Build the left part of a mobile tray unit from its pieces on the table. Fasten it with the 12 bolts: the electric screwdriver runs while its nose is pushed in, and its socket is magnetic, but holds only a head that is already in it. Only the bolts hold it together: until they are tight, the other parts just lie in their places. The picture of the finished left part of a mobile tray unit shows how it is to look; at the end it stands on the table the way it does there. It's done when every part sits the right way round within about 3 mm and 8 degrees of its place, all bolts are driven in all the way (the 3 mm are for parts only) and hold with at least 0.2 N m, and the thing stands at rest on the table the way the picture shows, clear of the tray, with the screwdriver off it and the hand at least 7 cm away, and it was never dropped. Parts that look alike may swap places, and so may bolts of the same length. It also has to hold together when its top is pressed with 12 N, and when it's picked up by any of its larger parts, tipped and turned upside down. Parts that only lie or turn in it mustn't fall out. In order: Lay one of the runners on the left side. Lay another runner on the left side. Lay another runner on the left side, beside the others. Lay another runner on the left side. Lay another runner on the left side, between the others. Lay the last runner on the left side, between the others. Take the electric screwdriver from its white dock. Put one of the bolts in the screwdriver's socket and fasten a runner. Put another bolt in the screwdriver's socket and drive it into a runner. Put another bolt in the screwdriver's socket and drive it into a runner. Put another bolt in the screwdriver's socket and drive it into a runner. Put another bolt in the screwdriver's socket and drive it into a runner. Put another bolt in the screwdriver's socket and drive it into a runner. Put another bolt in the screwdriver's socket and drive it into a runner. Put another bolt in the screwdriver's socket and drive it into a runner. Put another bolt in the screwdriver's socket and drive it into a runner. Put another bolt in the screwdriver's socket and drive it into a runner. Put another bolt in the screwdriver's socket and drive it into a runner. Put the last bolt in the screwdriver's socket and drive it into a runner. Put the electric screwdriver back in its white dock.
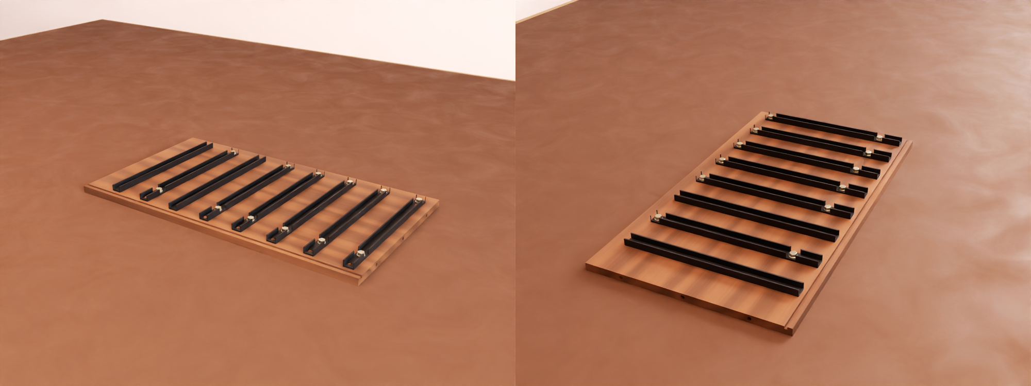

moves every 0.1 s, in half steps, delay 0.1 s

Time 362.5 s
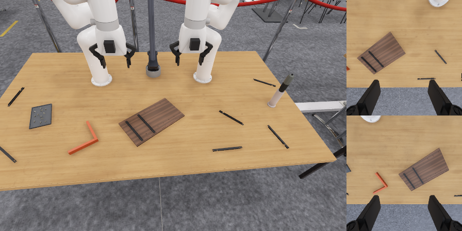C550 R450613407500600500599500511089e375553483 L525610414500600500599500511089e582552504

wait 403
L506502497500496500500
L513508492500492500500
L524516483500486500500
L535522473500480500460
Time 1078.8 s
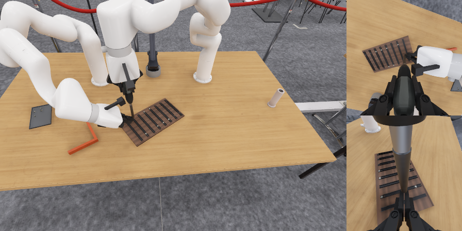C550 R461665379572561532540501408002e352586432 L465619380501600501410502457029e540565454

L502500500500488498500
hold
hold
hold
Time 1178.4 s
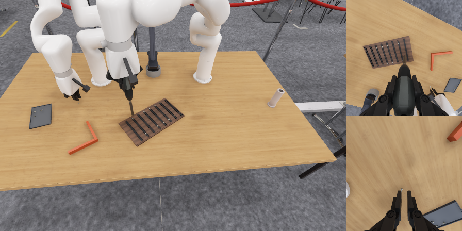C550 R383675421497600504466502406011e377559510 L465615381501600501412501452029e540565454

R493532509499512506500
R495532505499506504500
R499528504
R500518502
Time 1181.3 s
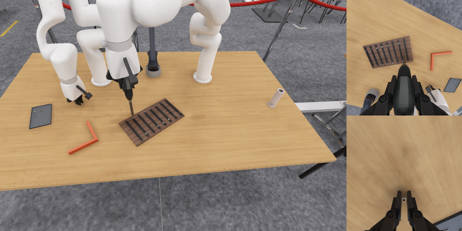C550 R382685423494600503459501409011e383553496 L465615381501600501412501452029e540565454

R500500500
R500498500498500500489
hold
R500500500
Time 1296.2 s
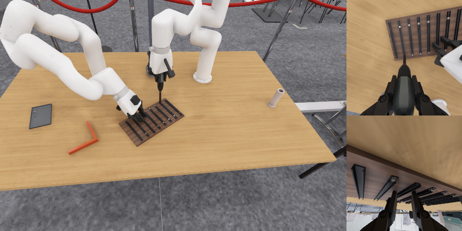C550 R472683398553583481533500594029e359583428 L494645429499600500415500448029e561549505

hold
hold
hold
hold
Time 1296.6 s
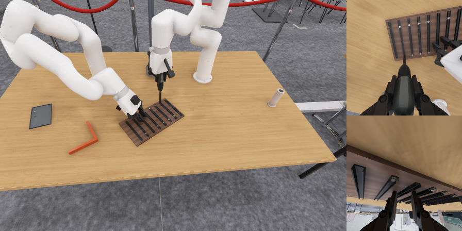C550 R472683398553583481533500594029e359583428 L494645429499600501415500448029e561549505

L505514505
hold
hold
hold
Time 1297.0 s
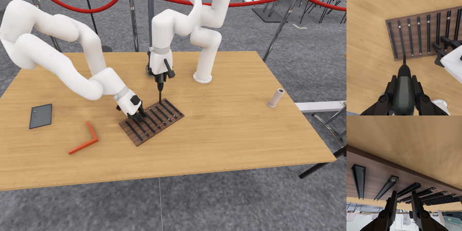C550 R472683398553583481533500594029e359583428 L494645429499600500415500448029e561549505

hold
hold
hold
hold
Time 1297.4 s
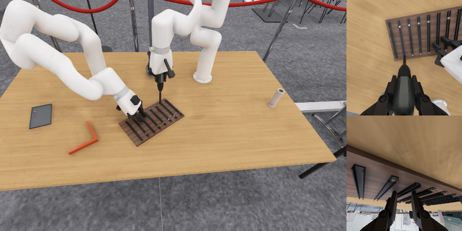C550 R472683398553583481533500594029e359583428 L494645429499600500415499447030e561549505

hold
hold
hold
hold
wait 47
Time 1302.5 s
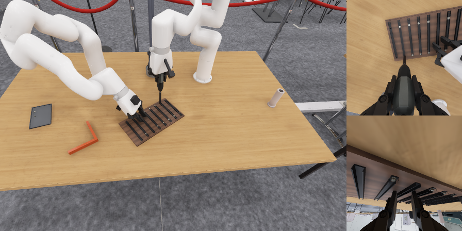C550 R472683398553583481533500594029e359583428 L494645429499600500415499448030e561549505

L502510504
L502508504
L502504504
L502496504
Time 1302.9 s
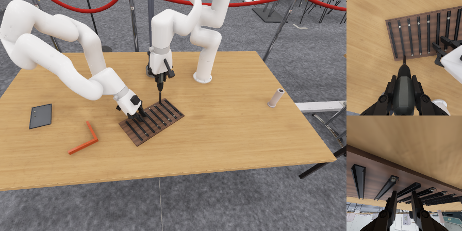C550 R472683398553583481533500594029e359583428 L494644429499600500415500448030e561549505

L500486500
L498474496
R498510498 L493458489
R498508498 L487454479
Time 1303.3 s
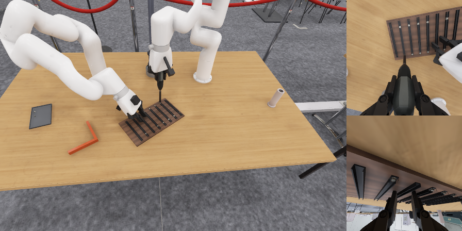C550 R472683398553583481533500594029e359583428 L494640428500600501414501448029e561549505

R498500498 L479452464
R496490499 L468450452
R490476499502504502500 L460452441
R478464501506508501500 L453452431
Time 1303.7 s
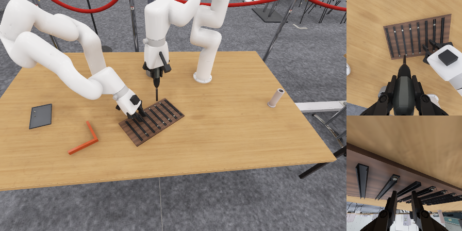C550 R471681398552583481535500594029e359580431 L487630419500600501414501448029e558549496

R462466499508516503500 L454454423
R445472497511522505500 L455456417
R433478498515526506500 L455462415
R419484498517532506500 L451464414
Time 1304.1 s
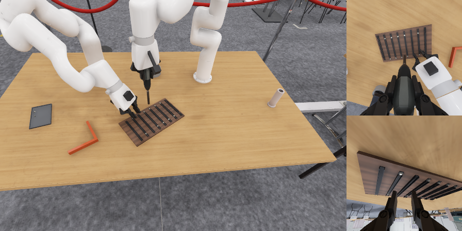C550 R460675397546586481548494587029e358569445 L478621401501600502415501448029e551551478

R413486501515534506500 L447466418
R411486501515536508500 L448464424
R413486497515536508500 L453470435
R415486497515536506500 L465478448
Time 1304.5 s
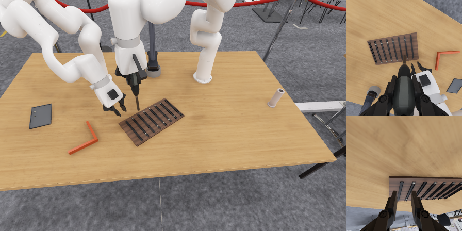C550 R442672397537591480569488571029e349569464 L468615386501600502415502448029e542560460

R413488497513538506500 L477488463
R411490497511538509500 L487498479
R413492499511538509471 L495502491
R411492499511538507500 L498504498
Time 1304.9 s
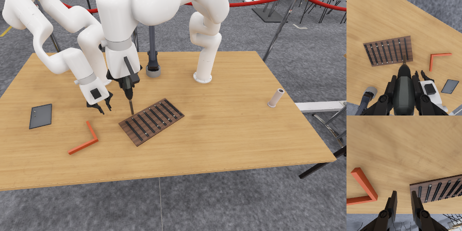C550 R423669397527594479587486548029e346571482 L464614381500600502415501448029e538565455

R413494499509538507500
R415498497507538507500
R414498493507538507500
R412498491507538507500e515498538 L500498500
